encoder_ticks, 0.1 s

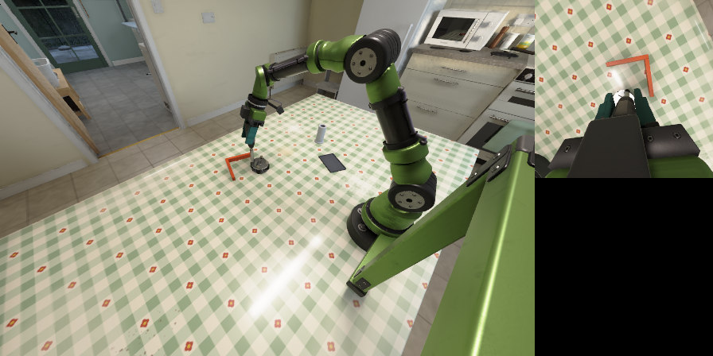R joints -11 33 -10 80 7 72 -98, 513 101 159, 12 32 -94, 93 -37 0, 36. Camera 38 445 547, 50 -47 -73, -69 -73 0
1926,2426,1930,2963,2129,2868,930,36

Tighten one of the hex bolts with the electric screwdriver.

1926,2449,1932,2919,2123,2886,936,26
